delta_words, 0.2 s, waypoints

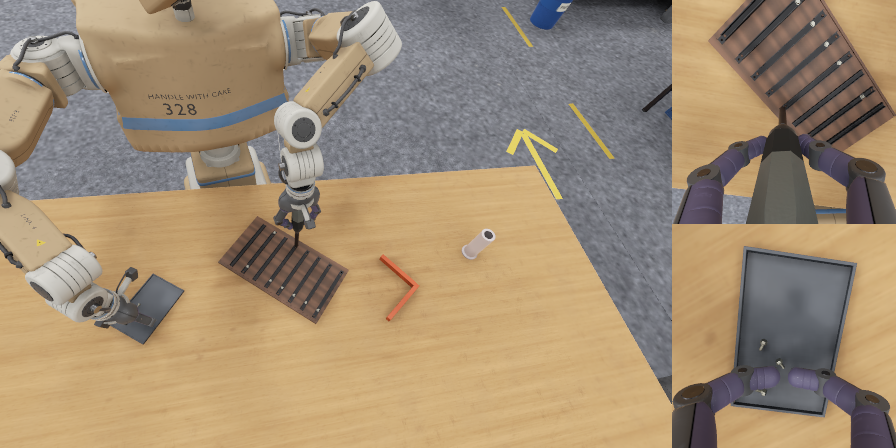R -369 863 206, 4 99 11, 94 0 -35, 6, tips 0 -11 130, 0 11 130. L -7 736 415, -2 100 0, -93 -1 -38, 23, tips 0 19 145, 0 -21 146. Base. Camera 1637, 11 86 49, 99 -12 0

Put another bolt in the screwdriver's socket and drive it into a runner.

R away 1 open 1t500500500i500500500 L right 12 down 3 away 6 tipnear 3 tipleft 6 close 15t500478491i500534484 B500500500
